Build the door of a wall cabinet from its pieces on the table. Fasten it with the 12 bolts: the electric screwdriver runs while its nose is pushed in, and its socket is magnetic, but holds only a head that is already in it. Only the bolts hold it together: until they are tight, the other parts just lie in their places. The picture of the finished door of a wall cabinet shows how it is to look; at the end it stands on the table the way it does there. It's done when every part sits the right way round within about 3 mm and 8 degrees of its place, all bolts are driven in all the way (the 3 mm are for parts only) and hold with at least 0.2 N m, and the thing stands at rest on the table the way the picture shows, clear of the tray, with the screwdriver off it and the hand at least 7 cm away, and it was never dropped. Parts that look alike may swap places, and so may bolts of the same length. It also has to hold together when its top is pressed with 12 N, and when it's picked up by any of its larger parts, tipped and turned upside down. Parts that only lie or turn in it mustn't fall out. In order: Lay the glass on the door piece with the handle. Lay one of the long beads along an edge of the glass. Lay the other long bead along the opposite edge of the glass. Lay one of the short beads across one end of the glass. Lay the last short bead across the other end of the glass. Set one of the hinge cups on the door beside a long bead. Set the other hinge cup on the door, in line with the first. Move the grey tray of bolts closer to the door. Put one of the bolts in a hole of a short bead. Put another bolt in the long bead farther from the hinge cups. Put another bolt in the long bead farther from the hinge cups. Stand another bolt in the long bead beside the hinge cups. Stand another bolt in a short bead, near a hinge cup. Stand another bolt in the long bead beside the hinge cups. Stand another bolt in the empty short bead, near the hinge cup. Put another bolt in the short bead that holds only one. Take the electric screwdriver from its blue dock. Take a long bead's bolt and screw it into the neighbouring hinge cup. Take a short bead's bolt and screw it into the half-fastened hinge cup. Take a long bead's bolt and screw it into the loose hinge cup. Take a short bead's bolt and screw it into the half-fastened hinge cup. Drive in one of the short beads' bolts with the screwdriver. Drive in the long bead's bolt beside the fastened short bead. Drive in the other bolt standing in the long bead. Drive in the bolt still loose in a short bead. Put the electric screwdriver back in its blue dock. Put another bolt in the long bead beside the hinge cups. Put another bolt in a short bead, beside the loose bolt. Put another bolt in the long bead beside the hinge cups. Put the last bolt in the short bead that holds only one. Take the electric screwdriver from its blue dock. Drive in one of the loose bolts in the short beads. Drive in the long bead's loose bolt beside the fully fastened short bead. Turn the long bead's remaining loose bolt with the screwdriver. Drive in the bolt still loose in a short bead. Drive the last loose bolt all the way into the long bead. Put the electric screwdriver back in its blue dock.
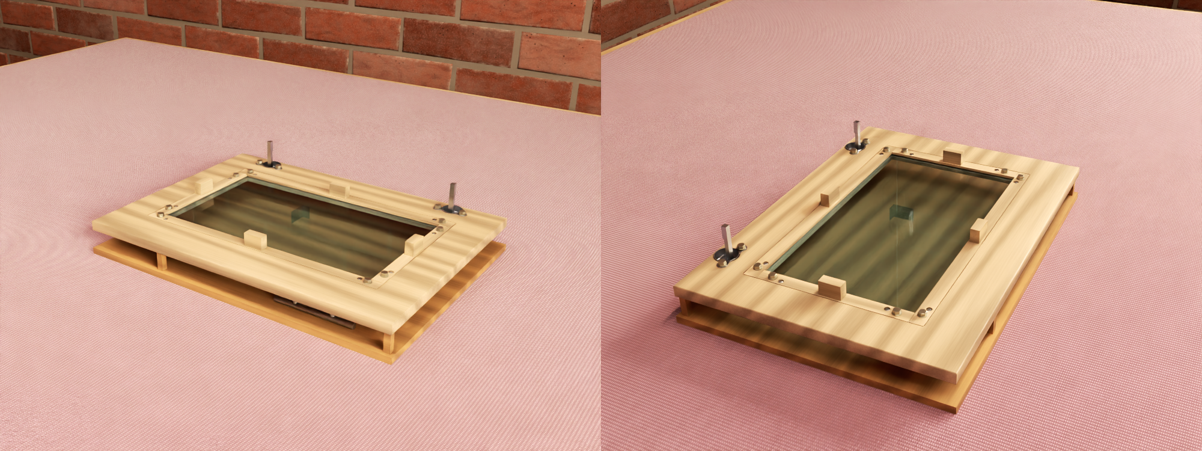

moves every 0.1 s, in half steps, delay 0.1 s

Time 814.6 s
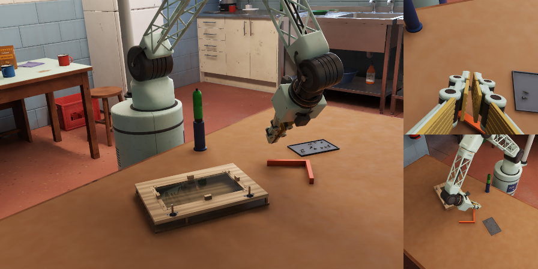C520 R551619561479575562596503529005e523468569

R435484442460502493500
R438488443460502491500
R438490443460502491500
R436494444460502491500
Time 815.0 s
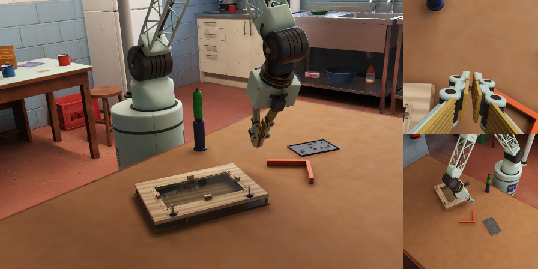C520 R537617549487590541597502526005e507451578

R434496444460504491500
R432500445460504491500
R434502444460504491500
R443506448464504492500
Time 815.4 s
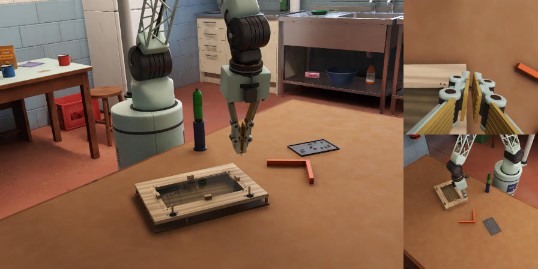C520 R522616537496599516598501522005e493440586

R452512458469504493500
R468516470478502496500
R483516484487500500500
R494512493494500502500
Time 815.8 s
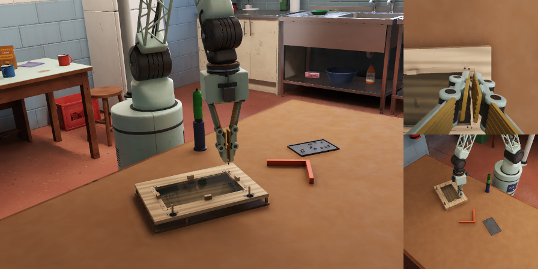C520 R513619529502600497598499520005e484435590

R499506498
hold
hold
hold
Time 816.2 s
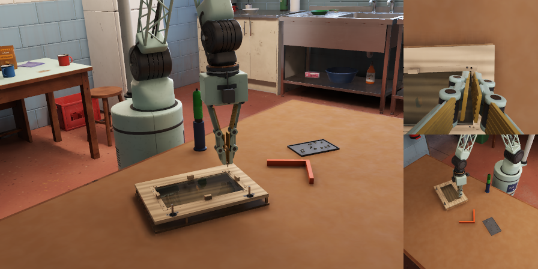C520 R513620529501600496598500519005e484435590

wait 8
R498502509
R495506520
R494510529
R494512531
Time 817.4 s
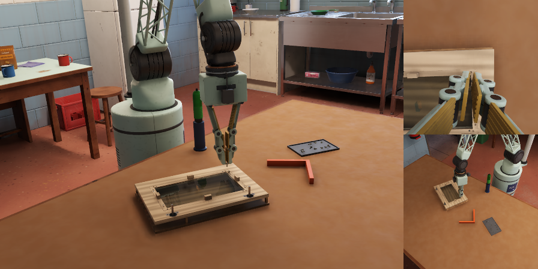C520 R512621532501600496598500519005e484435590

R496516522
R497522511
R499520502
R499514502
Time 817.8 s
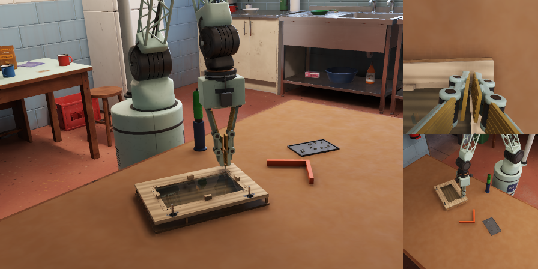C520 R512625536501600496598500519005e485436590

R498510501
R500510500
R500506500
R500502500
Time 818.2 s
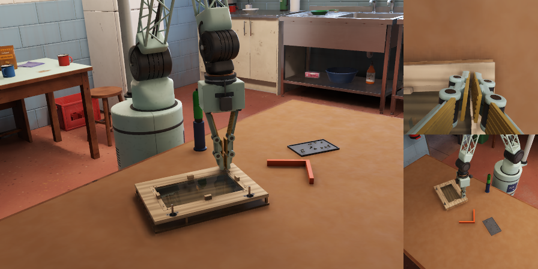C520 R512627536501600496598500519005e486437587

R500502500
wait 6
R500502500
R499502498500500500514
R499502498500500500505
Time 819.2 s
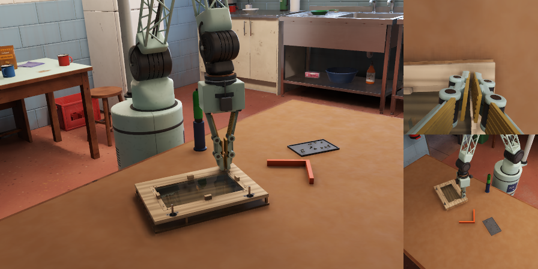C520 R512627536501600496598500519005e487437587

hold
hold
hold
hold
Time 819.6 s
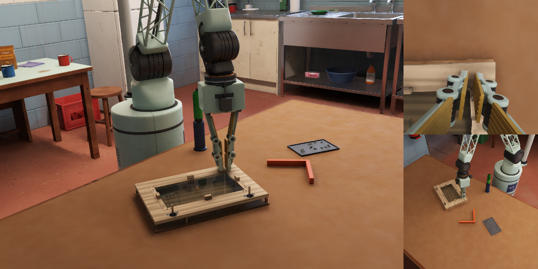C520 R511628535501600496598500519011e487437587

hold
hold
R500498500
R498494501
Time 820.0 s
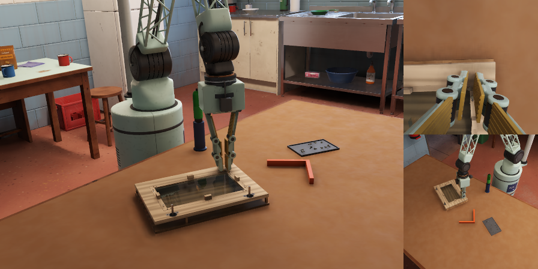C520 R511628535501600496598500519011e487438587

R498486501
R500476500
R503468495
R504468484
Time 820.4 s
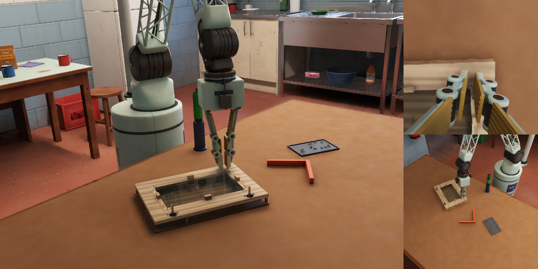C520 R511624535501600495598499519011e485435591

R506474471
R507482467
R504488472
R502494485
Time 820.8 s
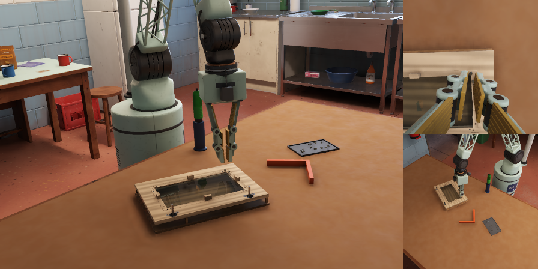C520 R512619530501600496598500520011e483434591

R501498496
hold
hold
hold
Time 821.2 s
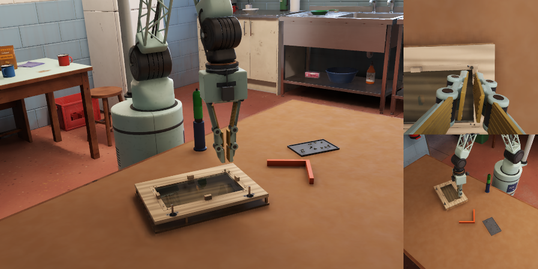C520 R513618529501600496598500519011e483435591

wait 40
R502498501
R505494503501498502500
R514492511502494506500
R525496522503488512500
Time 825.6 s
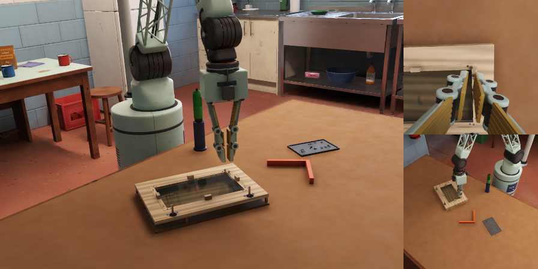C520 R513617529500600496598500521011e484434592

R541500532503482518500
R551504539504478522500
R556506542505476526500
R556508542507476525500
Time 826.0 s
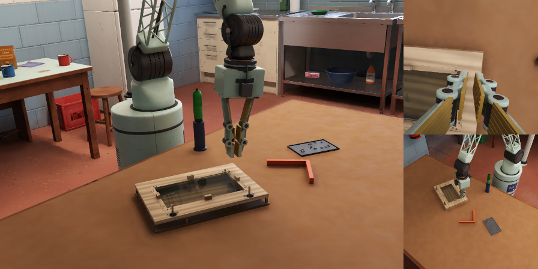C520 R522617536488599498593513534011e497437595

R555508544509476524500
R550508544511476524500
R553510545513476523500
R557512544513476523500
